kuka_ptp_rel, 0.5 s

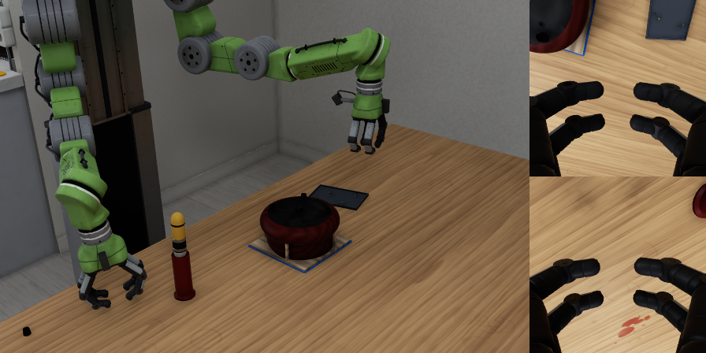R joints 28 -19 62 57 50 -121 -48, 445 -352 76, 7 12 -99, 45 88 14, 30, tips 19 -23 130, 18 23 131, -18 23 131, -18 -23 131. L joints 13 9 70 28 51 -136 -35, 570 312 211, 0 0 -100, -30 95 0, 26, tips 18 21 130, 18 -21 130, -18 -20 130, -18 21 130. Torso joints 746. Base. Camera 1472 -934 883, -64 63 -43, 72 70 -4

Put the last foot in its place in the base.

R: PTP_REL {A1 16.65, A2 -3.14, A3 -7.80, A4 9.07, A5 -1.29, A6 8.62, A7 -35.54}
R: GRIP(30.4)
L: PTP_REL {A1 -0.01, A2 0.10, A3 -0.10, A4 -0.04, A5 -0.03, A6 0.04, A7 -0.02}
L: GRIP(26.4)
